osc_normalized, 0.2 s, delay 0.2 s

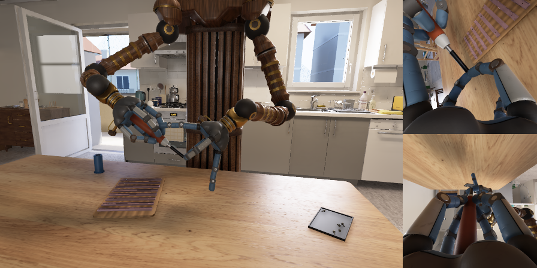R 638 -81 242, 5 80 -60, -69 46 55, 22, tips 0 -20 179, 21 0 178, 0 21 177, -21 1 178. L 637 20 165, 41 -70 -59, -91 -31 -26, 0, tips 0 7 163, 139 0 163, 0 -8 162, -139 0 163. Base. Camera 1362 241 408, -96 -21 -20, -22 98 1

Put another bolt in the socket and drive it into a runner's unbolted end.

[0.000, 0.000, 0.000, 0.000, 0.000, 0.000, 0.93, 0.000, 0.000, 0.000, 0.000, 0.000, 0.000, 0.000, 0.000, 0.000, 0.000, 0.000, 0.000, 0.001, 0.001, 0.005, 0.000, 0.000, 0.000, 1.00, 0.000, 0.000, 0.000, 0.000, 0.000, 0.000, 0.000, 0.000, 0.000, 0.000, 0.000, 0.000, 0.000, 0.000, 0.000]
